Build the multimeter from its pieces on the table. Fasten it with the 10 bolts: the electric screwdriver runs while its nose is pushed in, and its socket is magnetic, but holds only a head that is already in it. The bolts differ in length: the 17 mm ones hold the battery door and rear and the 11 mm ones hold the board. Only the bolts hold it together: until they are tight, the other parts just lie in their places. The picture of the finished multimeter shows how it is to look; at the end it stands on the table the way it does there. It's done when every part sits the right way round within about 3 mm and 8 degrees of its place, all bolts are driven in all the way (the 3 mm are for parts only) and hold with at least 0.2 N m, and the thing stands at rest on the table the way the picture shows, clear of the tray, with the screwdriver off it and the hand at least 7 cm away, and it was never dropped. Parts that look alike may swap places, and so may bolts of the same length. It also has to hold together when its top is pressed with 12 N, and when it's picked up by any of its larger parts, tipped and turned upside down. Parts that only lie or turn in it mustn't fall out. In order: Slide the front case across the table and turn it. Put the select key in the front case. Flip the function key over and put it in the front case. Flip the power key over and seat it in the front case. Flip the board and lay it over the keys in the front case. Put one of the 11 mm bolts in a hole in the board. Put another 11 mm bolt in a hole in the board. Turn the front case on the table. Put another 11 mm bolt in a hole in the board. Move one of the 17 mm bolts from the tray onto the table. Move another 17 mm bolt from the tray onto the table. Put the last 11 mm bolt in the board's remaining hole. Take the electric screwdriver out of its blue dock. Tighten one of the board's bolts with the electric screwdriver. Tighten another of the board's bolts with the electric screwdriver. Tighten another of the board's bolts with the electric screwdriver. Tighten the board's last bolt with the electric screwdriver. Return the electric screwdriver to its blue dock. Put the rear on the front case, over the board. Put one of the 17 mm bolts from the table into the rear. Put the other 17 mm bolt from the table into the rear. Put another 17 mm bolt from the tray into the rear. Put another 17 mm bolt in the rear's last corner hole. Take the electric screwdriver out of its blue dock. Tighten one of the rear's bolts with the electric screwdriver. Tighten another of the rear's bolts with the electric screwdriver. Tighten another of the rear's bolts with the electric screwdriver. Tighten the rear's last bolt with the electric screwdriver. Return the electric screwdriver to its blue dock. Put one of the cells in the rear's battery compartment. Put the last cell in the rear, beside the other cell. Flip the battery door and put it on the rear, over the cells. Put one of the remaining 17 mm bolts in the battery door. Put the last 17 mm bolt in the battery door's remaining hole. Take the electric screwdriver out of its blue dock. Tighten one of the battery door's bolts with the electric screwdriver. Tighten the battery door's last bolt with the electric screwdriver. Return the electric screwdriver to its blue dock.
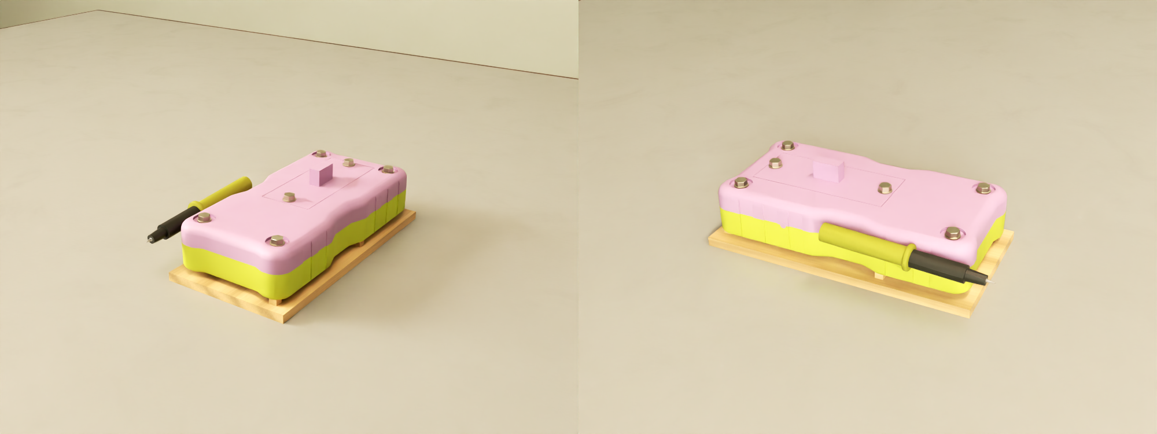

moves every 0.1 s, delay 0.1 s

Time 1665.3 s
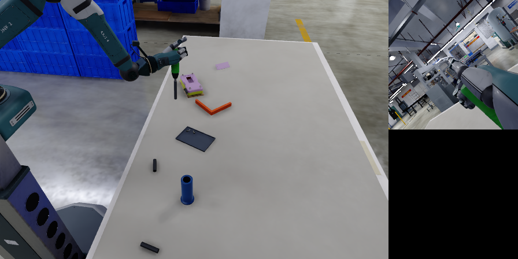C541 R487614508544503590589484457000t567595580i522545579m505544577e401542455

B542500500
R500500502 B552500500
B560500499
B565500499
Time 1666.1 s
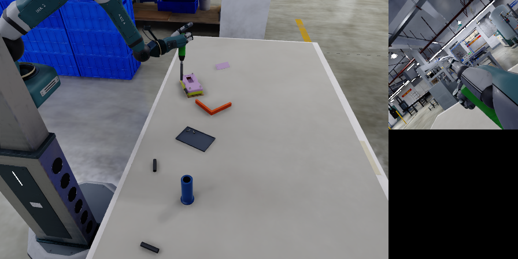C541 R493614551545503589589484456000t567595580i522545578m505544577e407542497

B537500500
B523500500
hold
hold
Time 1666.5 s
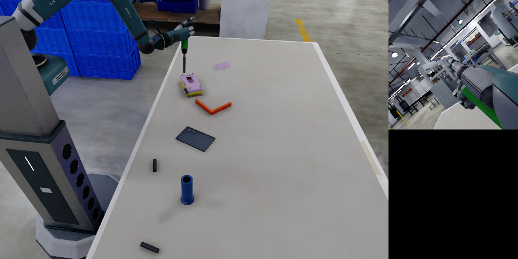C541 R496614567545503589589484456000t567595580i522545578m505544577e410542512

hold
hold
hold
hold
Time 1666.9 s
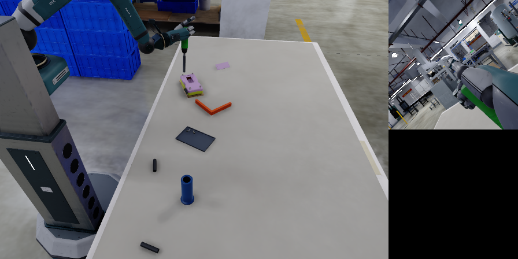C541 R496614566545503589589484456000t567595580i522545578m505544577e410542513

hold
hold
hold
hold
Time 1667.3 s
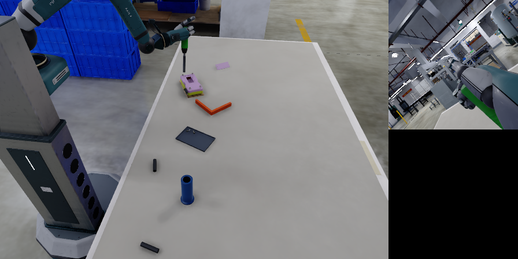C541 R496614566545503589589484456000t567595580i522545578m505544577e410542513

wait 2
R500504500
R500514500
R500525501
R499534501
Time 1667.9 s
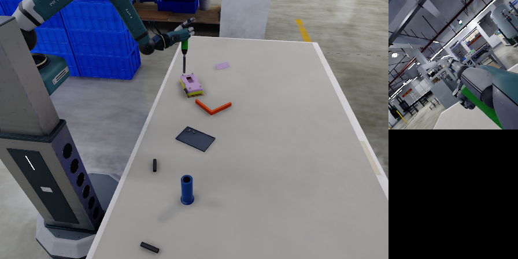C541 R496616566545503589589484456000t567595580i522545578m505544577e411544513

R499535501
R499530501
R499520501
R499509500
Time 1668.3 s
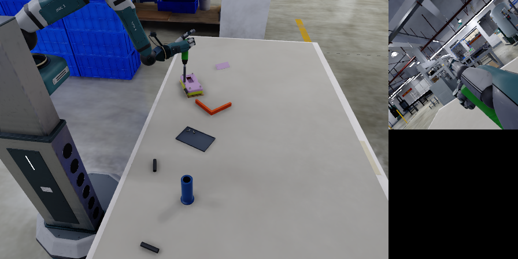C541 R496629567544503590589484457000t567595580i522545578m505544577e416555516

hold
hold
R500500500
hold
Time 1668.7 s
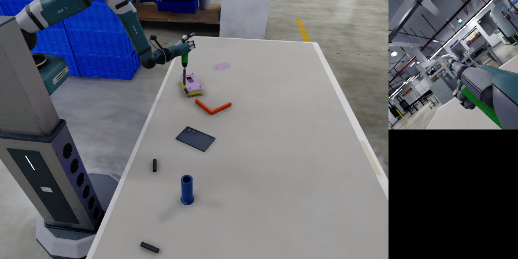C541 R496632567544503590589484457000t567595580i522545578m505544576e416557516

hold
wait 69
R500500500500500498500
R500503500500500496500
R500505501500500495500
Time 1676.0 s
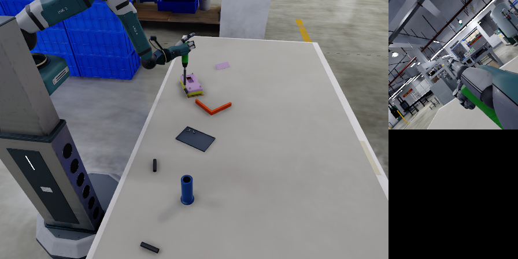C541 R496633567544503590589483457000t567595580i522545578m505544576e417558517

R501505501501500494500
R500505501501500494500
R500504501501500494500
R500504500500500496500
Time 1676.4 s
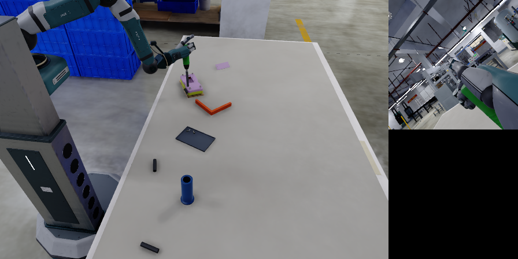C541 R496635567545498589587476456000t567595580i522545578m505544576e419564517

R500503500m500500493
R500502500
R500501500
hold
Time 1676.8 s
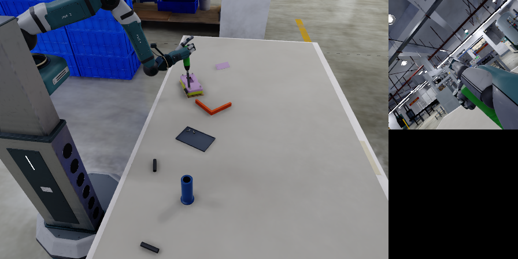C541 R496636567545496589586473456000t567595580i521545578m505543576e419567518

R501501499500500500500
R501501498
R501501498
R501501498
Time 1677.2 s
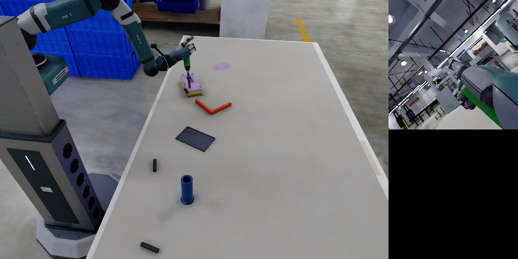C541 R496636567545495589586473456000t567595580i521545578m505543576e420567518

R501501498500500500500
R501501498
R501501498
R502501498500500500500
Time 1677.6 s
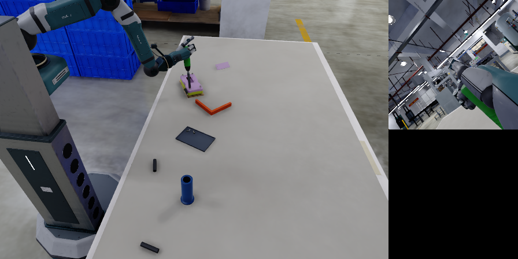C541 R497636566545495589585473455000t567595580i521545578m505543576e420568517

R502501498
R503500495502500502500
R506499490505500504500
R507498488507501505500
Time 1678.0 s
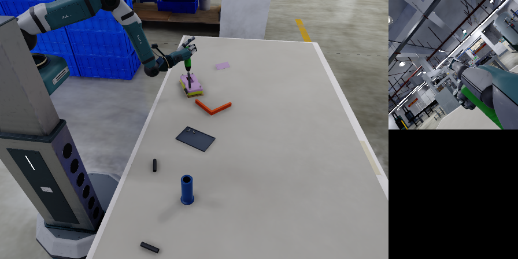C541 R498636566546495589585475455000t567595580i521545578m505543576e420567517

R507499488508500505500
R506500490507500505500
R505500492505500504500
R503500494
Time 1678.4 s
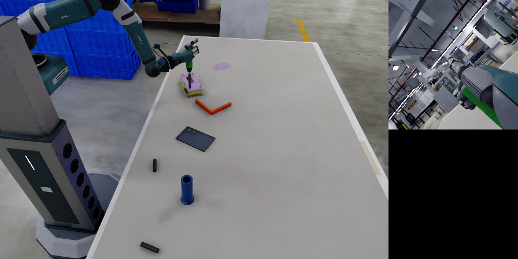C541 R501635561547489588587487452000t567594580i521545578m505543576e421567515

R501500497501500501500
hold
hold
hold
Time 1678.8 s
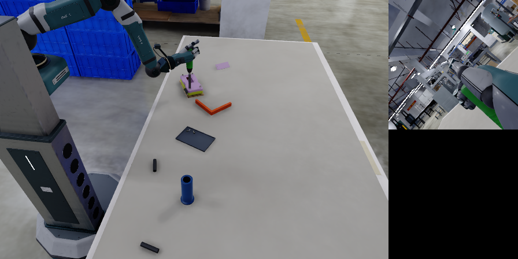C541 R501635560547488587587488451000t567594580i521545578m505543576e421566514

hold
R500501500
R500502500
hold
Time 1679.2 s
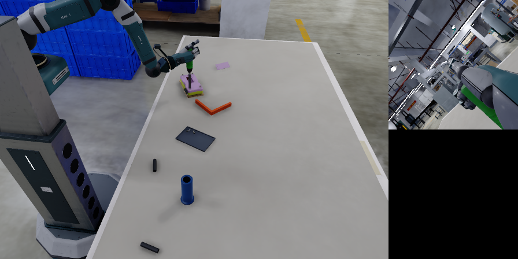C541 R501635560547488587587488451000t567594580i521545578m505543576e421566514

R500503499
hold
hold
R500502500
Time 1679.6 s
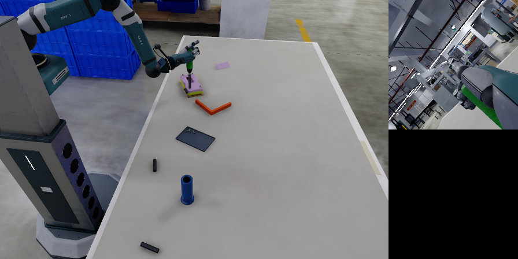C541 R501635560547488587587488451000t567594580i521545578m505543576e421567514

R500503500
hold
hold
hold
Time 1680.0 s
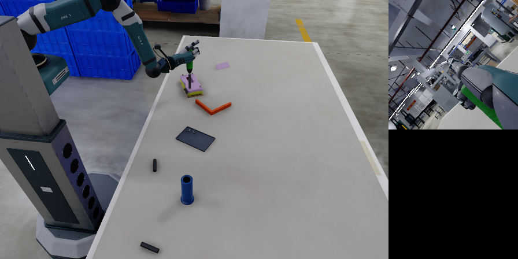C541 R501636560547488587587488451000t567594580i521545578m505543576e421567514

R500503499
hold
hold
hold
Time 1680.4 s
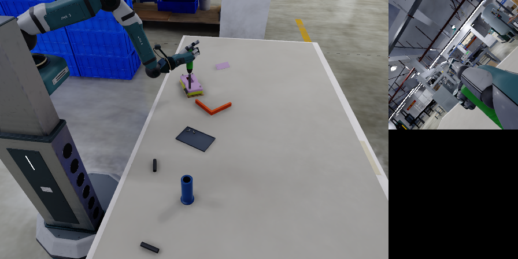C541 R501636560547488587587488451000t567594580i521545578m505543576e421567514

hold
hold
hold
hold
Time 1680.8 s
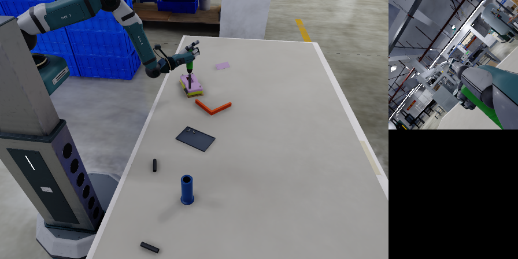C541 R501636560547488587587488451000t567594580i521545578m505543576e421567514

R500503499
hold
R500503500
R500504500
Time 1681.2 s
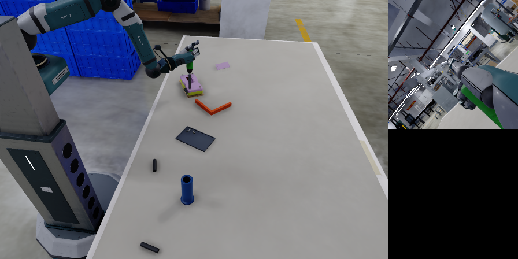C541 R501636560547488587587488451000t567594580i521545578m505543576e421567514

hold
hold
R500504499
hold
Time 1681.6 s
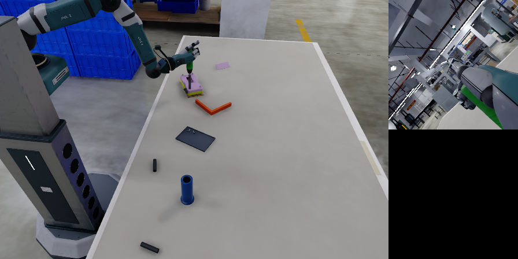C541 R501636560547488587587488452000t567594580i521545578m505543576e421568514

R500504499
R500504499
hold
R500505499
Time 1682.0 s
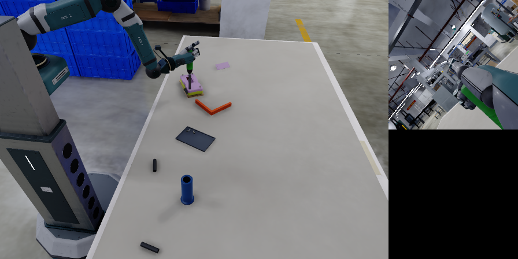C541 R502637560547488587587488451000t567594580i521545578m505543576e421568514

hold
hold
R499504499
R499505499
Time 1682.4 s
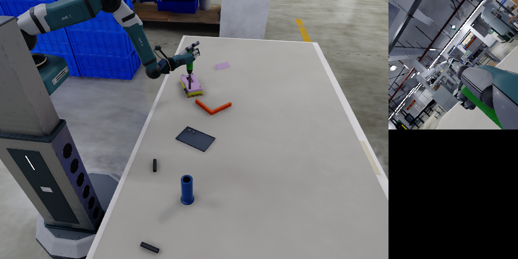C541 R502637560547488587587488451000t567594580i522545578m505543576e422568514

hold
R500505499
hold
R500505499
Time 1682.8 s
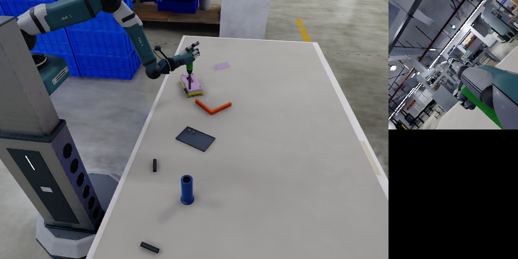C541 R501637560547488587587488451000t567594580i522545578m505543576e422568514

R500506499
hold
R500506499
hold
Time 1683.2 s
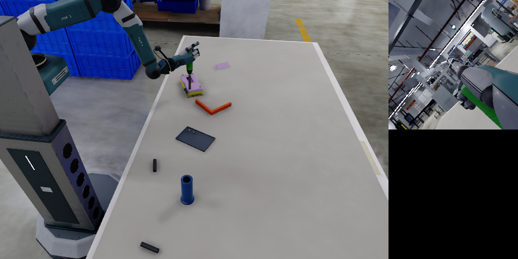C541 R501638560547489587587488452000t567594580i522545578m505543576e422569514

R500506499
R500506499
hold
hold
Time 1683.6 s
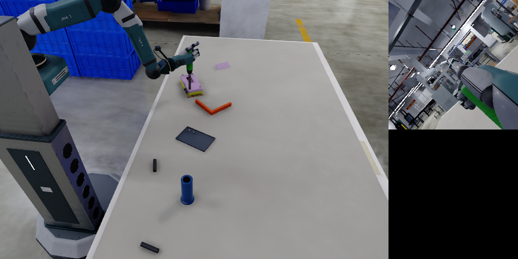C541 R501638560547489587587488452000t567594579i522545578m505543576e422569514

hold
Ri501500493m500501492
hold
hold
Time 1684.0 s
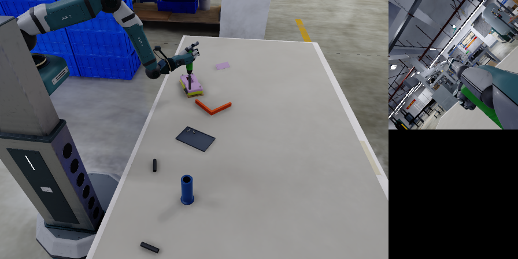C541 R501638560547489588587488452000t568594579i522544578m505542576e421569515

hold
hold
hold
hold
hold
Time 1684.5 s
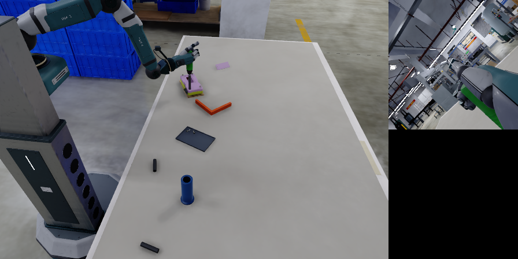C541 R501638560547489587587488452000t568594579i522544578m505542576e422569514

hold
hold
hold
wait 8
R500503499
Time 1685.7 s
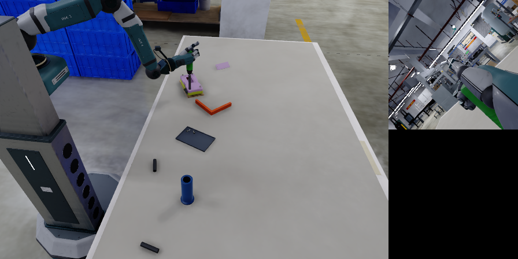C541 R501638560547489587587488452000t568594579i522544578m505542576e422569514

R500501500
R497502507497499498500
R494505516491499497500
R492509524486498496500
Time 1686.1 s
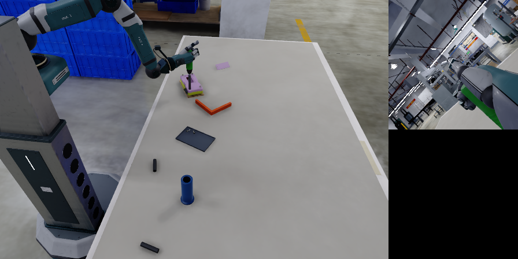C541 R501638562547492588587485453000t568594579i522544577m505542576e421568515

R491511528484498495500
R490514529483497495500
R490516529482497496500
R490518527483497496500
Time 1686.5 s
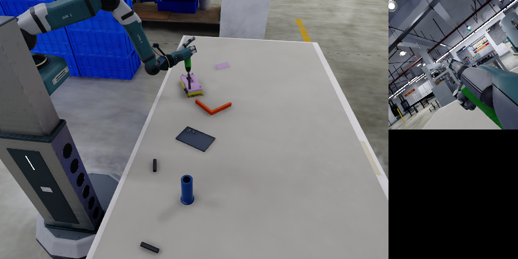C541 R497642573544509589587469461000t568594579i522544577m505542576e419568519

R491518524484497496500
R494512515489498497500
R498504506
R499498501
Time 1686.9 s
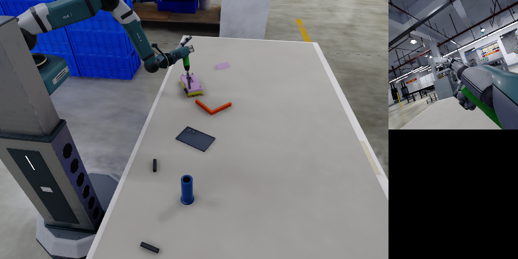C541 R495648581542525587586458470000t568594579i522543577m505542575e417570523

R499495500
R500488497503500501500
R502480492505501502500
R504477484509502503500
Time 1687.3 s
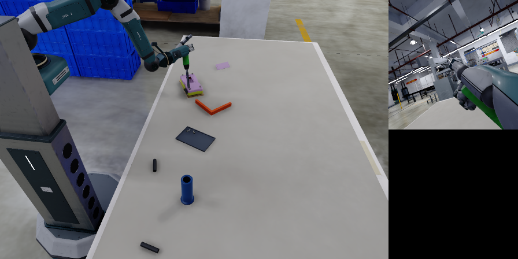C541 R495645580542522588586460469000t567594579i522543577m505542575e417568523

R507479478513502504500i500500493
R508481475515503505500
R509481475516503504500
R508481474516502504500m501501493
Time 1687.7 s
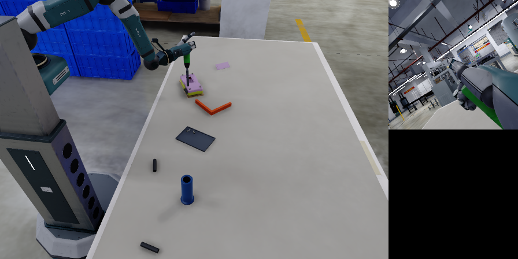C541 R497637573544510589587471460000t567594579i522543577m505541575e417563519

R509482474516502504500
R508484477514502503500
R506488482510501502500m500501493
R503492489506501501500
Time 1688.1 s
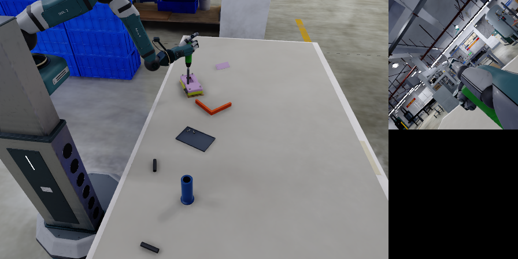C541 R501628561547490588587486452000t567594579i522543577m505541575e419560514

hold
hold
hold
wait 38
R502500503498500501500
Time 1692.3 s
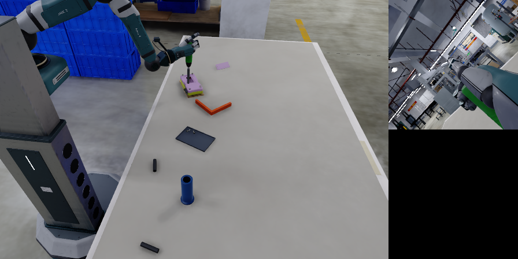C541 R501627559547487587587488451000t567594579i522543577m505541574e419559513

R510503510496500501500
R517507518493500501500
R523511524491499501500
R525512525490499501500
